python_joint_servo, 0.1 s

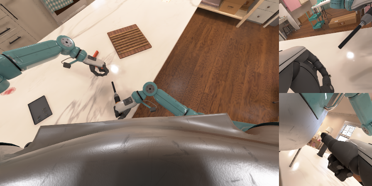R joints 17 11 -49 103 82 -69 -59, 208 106 56, -38 48 -79, -19 79 58, 0, tips 67 94 79, 22 38 61, 5 35 57. L joints 77 45 -93 75 124 -62 -63, 467 201 51, -30 -6 -95, -14 99 -2, 0, tips 18 -40 105, 19 -52 107, 6 -45 63. Torso joints 280. Base. Head -4 68. Camera 136 -4 549, 37 -3 -93, -7 -100 0
right.servo_j([0.292, 0.194, -0.853, 1.805, 1.429, -1.212, -1.034])
right.gripper.move(0.000)
right.move_thumb(0.067, 0.094, 0.079)
right.move_index(0.022, 0.038, 0.061)
right.move_middle(0.005, 0.035, 0.057)
left.servo_j([1.352, 0.784, -1.615, 1.313, 2.171, -1.088, -1.098])
left.gripper.move(0.000)
left.move_thumb(0.018, -0.040, 0.105)
left.move_index(0.019, -0.052, 0.107)
left.move_middle(0.006, -0.045, 0.063)
torso.move(0.280)
base.move(0.000, 0.000, 0.000)
head.move(-0.068, 1.186)

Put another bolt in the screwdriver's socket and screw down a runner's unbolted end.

right.servo_j([0.289, 0.196, -0.852, 1.810, 1.430, -1.210, -1.045])
right.move_thumb(0.063, 0.096, 0.079)
right.move_index(0.023, 0.040, 0.059)
right.move_middle(0.005, 0.039, 0.055)
left.servo_j([1.354, 0.727, -1.611, 1.290, 2.158, -1.048, -1.006])
left.move_thumb(0.018, -0.043, 0.104)
left.move_index(0.020, -0.047, 0.103)
